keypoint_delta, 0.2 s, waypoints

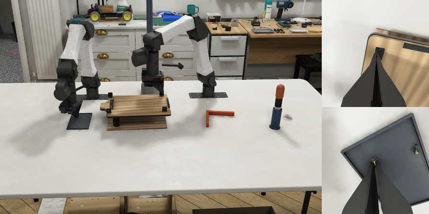R -383 819 1570, 0 100 3, 97 1 -25, 5. L 9 727 1645, 0 100 2, 9 2 -100, 0. Camera 835, 0 44 90, 100 0 0

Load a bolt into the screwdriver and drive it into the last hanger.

R500500500501501503501501503 L500500500499500504500500495
